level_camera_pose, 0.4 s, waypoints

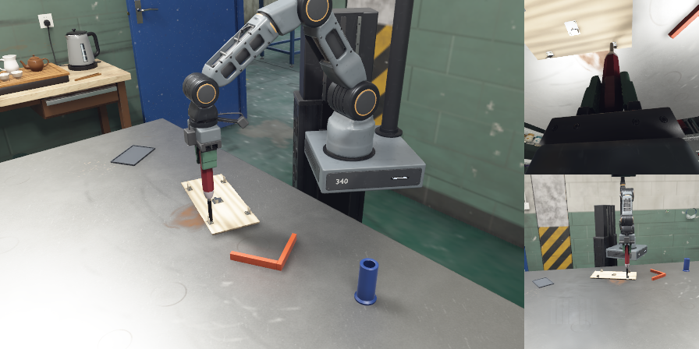R -151 520 1064, 0 100 0, 45 0 -89, 28. Base. Camera 1477, -1 47 88, 100 2 0
R462630516500600500545500411028 B500500500

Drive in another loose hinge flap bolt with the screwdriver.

R462632516501600500544499410000
